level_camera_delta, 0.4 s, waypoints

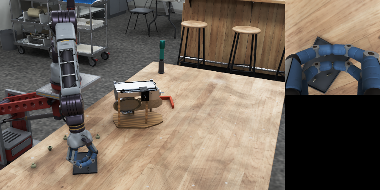R -211 791 1115, 14 98 -10, -79 5 -61, 0, tips 18 -6 129, 18 5 129, -18 8 131, -18 -9 131. Base. Camera 825, 1 40 92, 100 -2 0

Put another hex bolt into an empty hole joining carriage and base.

R529401576477457475501t500503498i500493496m500490493r500511493
